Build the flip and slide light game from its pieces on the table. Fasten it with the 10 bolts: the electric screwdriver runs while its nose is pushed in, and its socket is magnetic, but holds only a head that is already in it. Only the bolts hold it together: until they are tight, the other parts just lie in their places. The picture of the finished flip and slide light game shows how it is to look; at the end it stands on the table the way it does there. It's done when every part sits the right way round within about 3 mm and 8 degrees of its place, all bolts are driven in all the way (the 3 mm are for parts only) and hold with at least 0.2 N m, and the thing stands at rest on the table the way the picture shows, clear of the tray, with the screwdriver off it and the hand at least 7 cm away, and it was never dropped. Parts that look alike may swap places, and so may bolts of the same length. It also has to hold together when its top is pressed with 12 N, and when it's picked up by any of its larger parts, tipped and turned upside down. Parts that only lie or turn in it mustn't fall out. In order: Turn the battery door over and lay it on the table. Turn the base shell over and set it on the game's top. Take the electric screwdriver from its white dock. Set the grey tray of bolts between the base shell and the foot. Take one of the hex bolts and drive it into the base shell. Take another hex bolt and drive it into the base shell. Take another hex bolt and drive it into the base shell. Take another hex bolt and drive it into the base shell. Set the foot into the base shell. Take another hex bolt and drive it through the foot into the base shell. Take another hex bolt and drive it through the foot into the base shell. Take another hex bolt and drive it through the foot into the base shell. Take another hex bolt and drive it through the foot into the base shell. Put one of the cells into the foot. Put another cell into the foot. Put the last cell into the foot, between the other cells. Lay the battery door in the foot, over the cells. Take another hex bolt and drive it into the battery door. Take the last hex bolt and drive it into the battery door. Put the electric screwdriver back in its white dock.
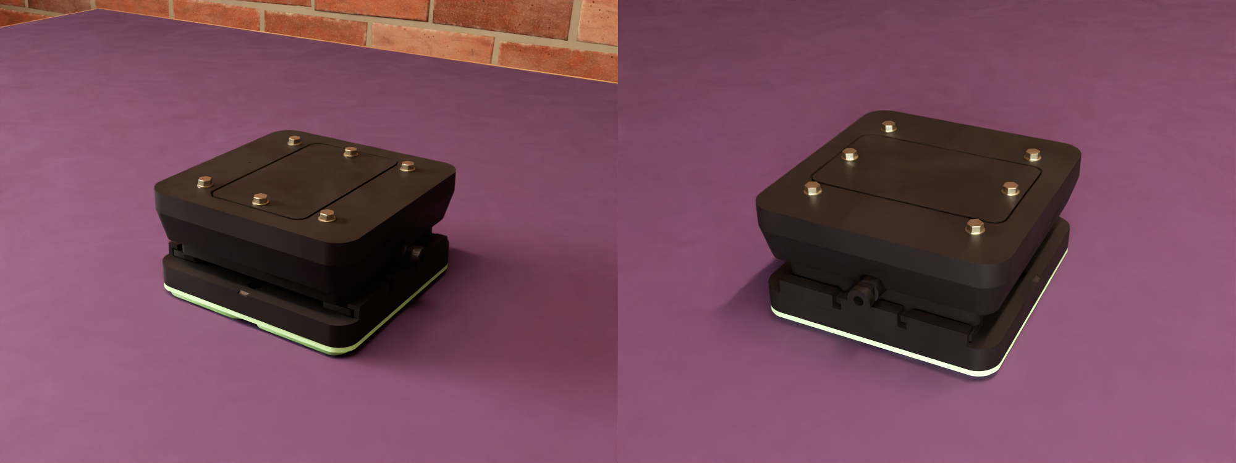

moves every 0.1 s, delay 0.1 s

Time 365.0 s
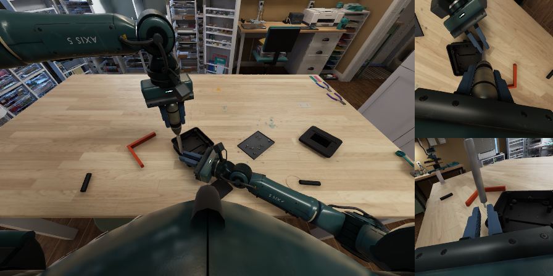C548 R480609330411512544544501590014e593602266 L480572330500600501406500466033e410516303 E500548

R525485493495500498496 L525490515
R532483499490502495500 L530496518e531496511
R536484507484503493500e518490496 L533501520
R538489515477505490500 L530504519
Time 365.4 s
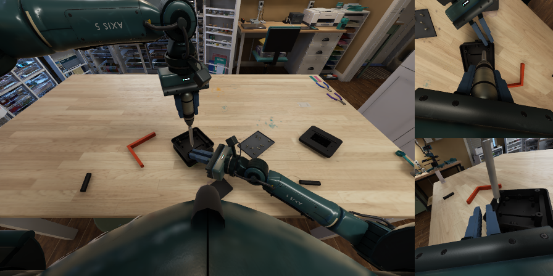C548 R491603329412521543546508589010e599600260 L490569336500600501406500466033e420514307 E500548

R539493520473507488500 L526507517
R542498522471510486500 L518509513
R547501524469512485500 L512509509
R550504527469515484500 L506506504
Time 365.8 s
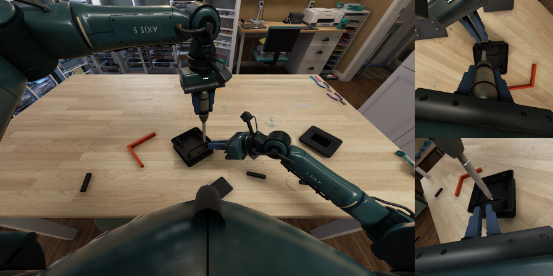C548 R506601336421547540556529577010e605594266 L499572342500600500406500466033e432516311 E500548

R552505528470517482500 L503504501
R551505526472519482500
R549504523474520482500
R549504522476521480500
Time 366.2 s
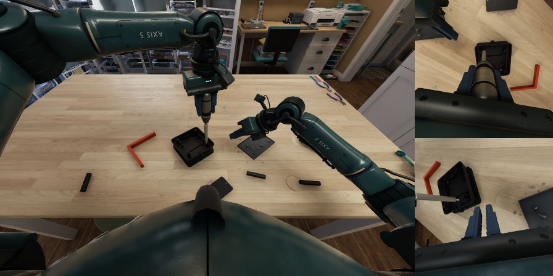C548 R530604348448581527582540541010e607584278 L501574343500600501406500466033e434517311 E500548

R551505522478523479500
R552508522480524478500
R551512521483523478500
R543517517487520481500
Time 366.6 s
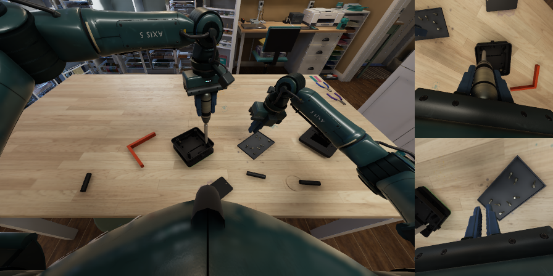C548 R551606356480597510598520501010e604574290 L501574343500600501406500466033e434517311 E500548

R533524514491516485500
R521526509495510490500
R510524504498504494500
R504518501499501498500
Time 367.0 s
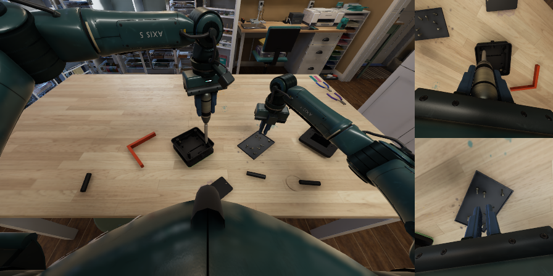C548 R564615361500600500598500480010e599571295 L501574343500600501406500466033e434517311 E500548

R501514500
R500508500
R499503500
hold
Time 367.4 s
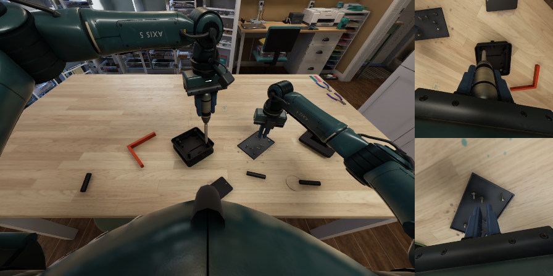C548 R565620361501600499598499479010e598573295 L501574343500600501406500466033e434517311 E500548

hold
hold
hold
hold
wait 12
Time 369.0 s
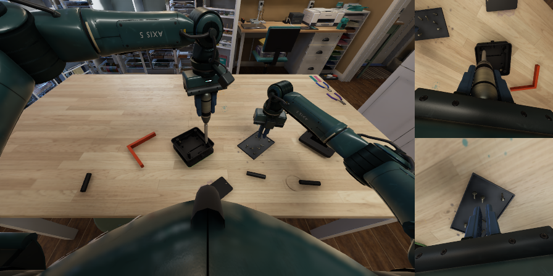C548 R565620361501600499598499480010e598573295 L501574343500600501406500466033e434517311 E500548

hold
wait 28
R500502500 L500501499
R500505501 L501504499
R500509501 L501509499
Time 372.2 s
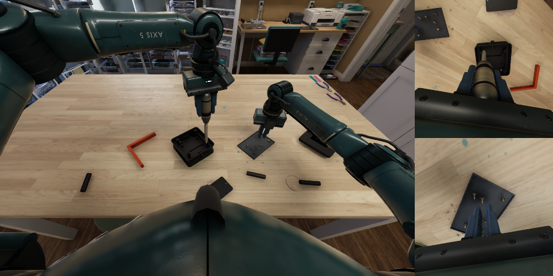C548 R565621361501600499598499480010e598573295 L501574343500600501406500466033e434517311 E500548

R500511501 L501512499
R501513501 L501514500
R501513500 L500514500
R500511500 L500513500
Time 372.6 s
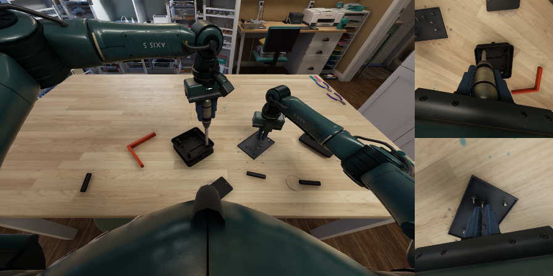C548 R565625362501600499598499480010e597574295 L502580343500600501406500466033e434520312 E500548

R499507500 L500510501
R499503500 L500507501
R500502500501500500490 L500505501
hold
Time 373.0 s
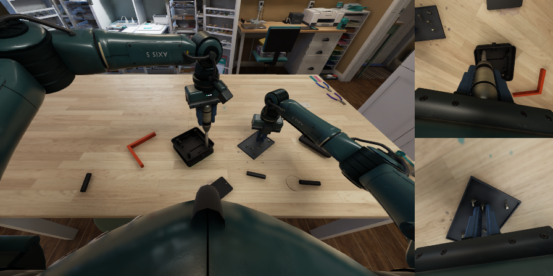C548 R565628362501600499598499480010e596575294 L502584343500600501406500466033e434522312 E500548

L500500500
L500500500
hold
hold
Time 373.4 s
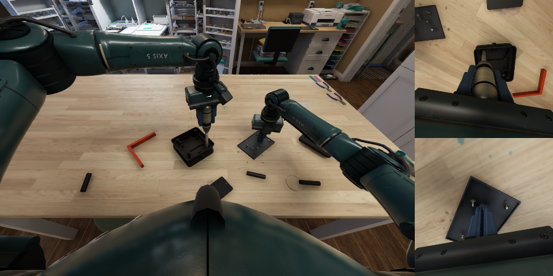C548 R565628362501600500598499480003e597575294 L502585343500600501406500466033e434523313 E500548

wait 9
R499500499500500500509
R499495500
R498487500500499500500
R497479500500498502509
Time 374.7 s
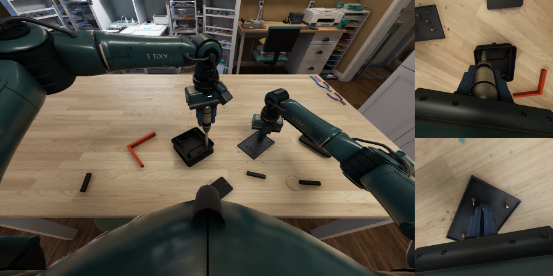C548 R564627362501600500598499480003e597575294 L502585343500600501406500466033e434523312 E500548

R492475497501494505500
R484477492503488510500
R473481487506482516500
R465487482508476521500
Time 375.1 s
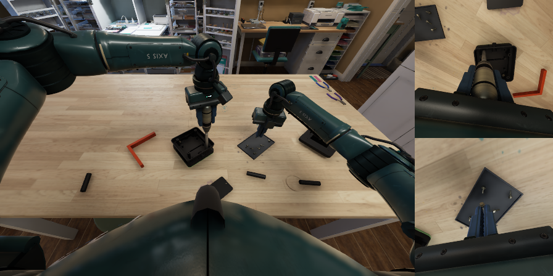C548 R559617360491600503599509492004e599573294 L502585343500600501406500466033e434523313 E500548

R460490480511473524500
R457491479514472525500
R457491480517473525500
R457490479520474525500
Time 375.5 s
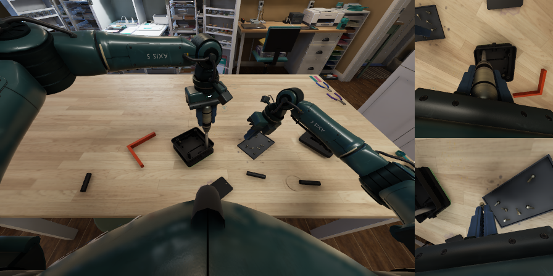C548 R542613353457590510586538533004e605578286 L502585343500600501406500466033e434523313 E500548

R458489478523476524500
R459487478525478523500e500525472
R459487478527480523500
R457487478530482524500
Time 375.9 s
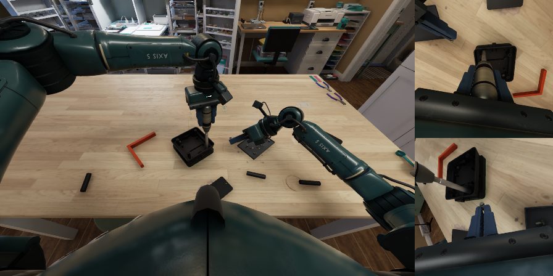C548 R524608344426565516554544572004e607586275 L502584343500600501406500466033e434522313 E500548

R457486478532484524500
R459486479532487522500
R462490482529491519500
R465499487523494515500
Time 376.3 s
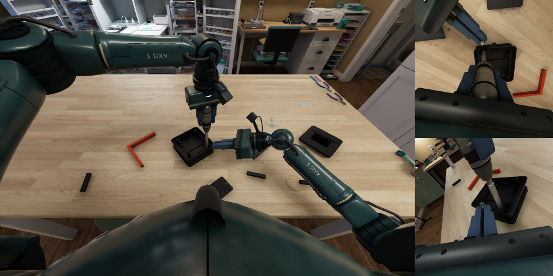C548 R506602335406529519525518595004e601598264 L502584343500600501406500466033e434522313 E500548

R469508492517496511500
R475516497509498506500
R480519499
R487519500501500500500
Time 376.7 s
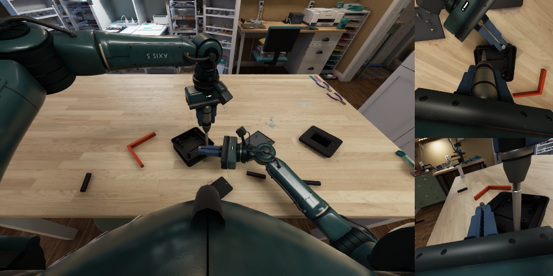C548 R494605332403512519519502598004e589607258 L502584343500600501406500466033e434522312 E500548

R492516501
R497512501
R498509500
R499506500
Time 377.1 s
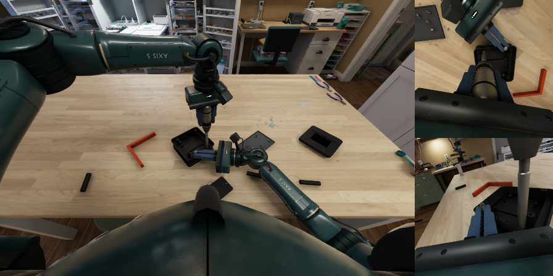C548 R491611333403512519519501598004e585608258 L502584343500600501406500466033e434522312 E500548

hold
R500507500
hold
hold
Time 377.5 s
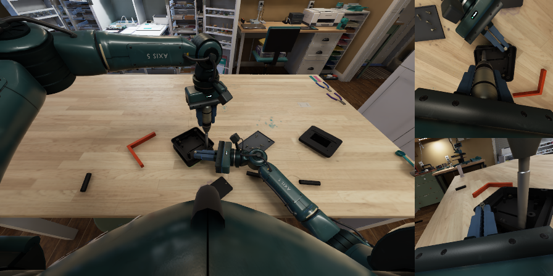C548 R491611333402511519519501598004e584609258 L502584343500600501406500466033e434523313 E500548

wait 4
L500502501
L500505501
L500507500
L500507500
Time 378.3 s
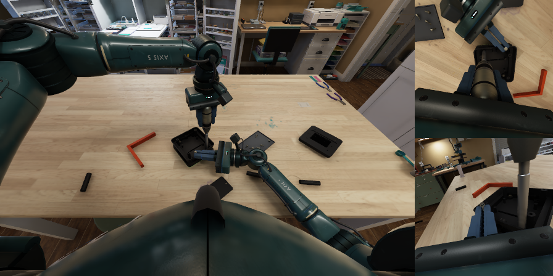C548 R491611333402511519519501598004e584609258 L502585343500600501406500466033e434523313 E500548

L500508500
hold
L500507501
hold
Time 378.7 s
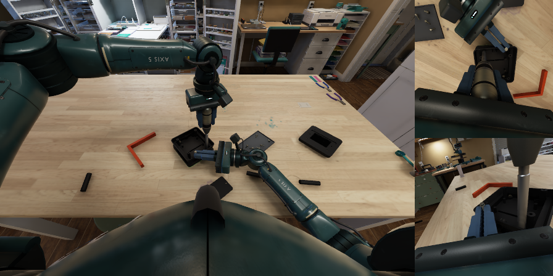C548 R491611333402511519519501598004e584609258 L502586343500600501406500466033e434523313 E500548

L500507500
L500507500
hold
hold
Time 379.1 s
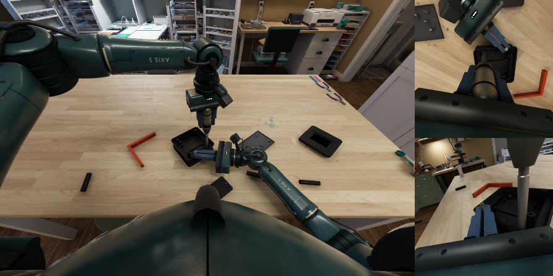C548 R491611333402511519519501598004e584609258 L502586344499600501406500466033e434524313 E500548

hold
hold
Le497515502
L500507501
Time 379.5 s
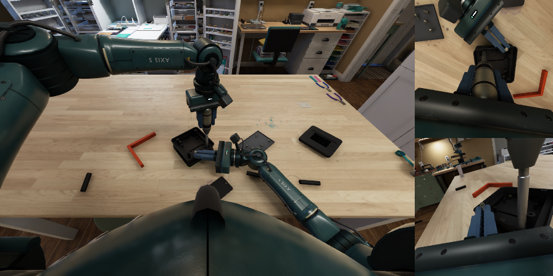C548 R491611333402511519519501598004e584609258 L502587343499600501406500466033e434524313 E500548

hold
L500507501
L500507500
L500508500
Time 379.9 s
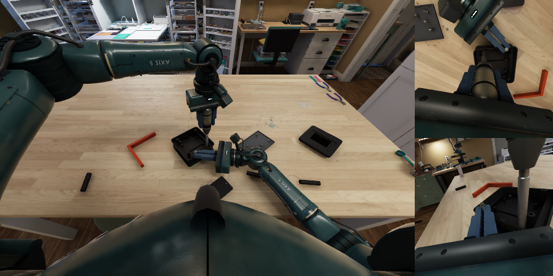C548 R491611333402511519519501598004e584609258 L502587344499600501406500466033e434527314 E500548

hold
hold
hold
hold
